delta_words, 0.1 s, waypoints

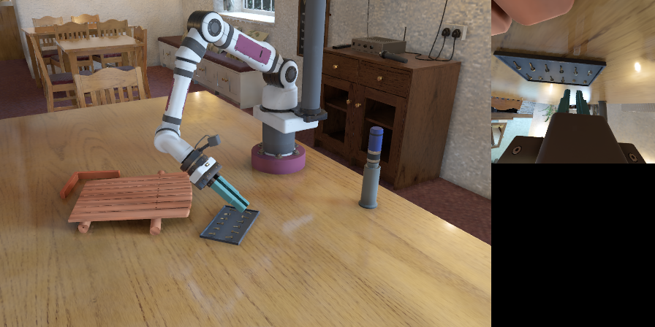R -15 511 896, 74 62 -27, 34 0 94, 11. Camera 550, -1 41 91, 100 1 0

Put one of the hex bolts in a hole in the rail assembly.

R down 9 near 1 tipaway 0
